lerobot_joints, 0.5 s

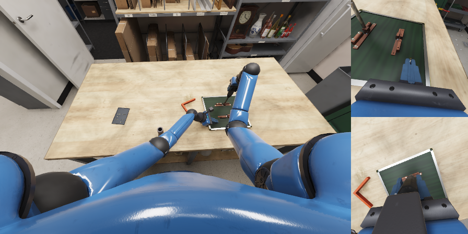R joints 22 38 82 4 -99 -11, 663 -430 177, 34 -7 -94, -17 -99 1, 37. L joints -40 34 44 59 -49 102, 492 -319 27, 1 -85 -52, -100 -2 0, 2. Torso joints 623. Base. Camera 97 -3 773, 52 -3 -86, -6 -100 0
{"right_j1.pos": 21.7, "right_j2.pos": 37.7, "right_j3.pos": 81.6, "right_j4.pos": 3.9, "right_j5.pos": -99.3, "right_j6.pos": -10.7, "right_grip.pos": 40, "left_j1.pos": -40.0, "left_j2.pos": 33.9, "left_j3.pos": 44.0, "left_j4.pos": 58.8, "left_j5.pos": -49.0, "left_j6.pos": 101.8, "left_grip.pos": 2, "t1.pos": 622.7, "forward.pos": 0.0, "left.pos": 0.0, "turn_left.pos": 0.0}

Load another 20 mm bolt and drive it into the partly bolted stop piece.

{"right_j1.pos": 21.7, "right_j2.pos": 38.5, "right_j3.pos": 81.9, "right_j4.pos": 4.2, "right_j5.pos": -100.9, "right_j6.pos": -10.6, "right_grip.pos": 29, "left_j1.pos": -40.1, "left_j2.pos": 34.2, "left_j3.pos": 42.7, "left_j4.pos": 58.6, "left_j5.pos": -48.4, "left_j6.pos": 101.3, "left_grip.pos": 0, "t1.pos": 622.6, "forward.pos": 0.1, "left.pos": -0.1, "turn_left.pos": 0.0}
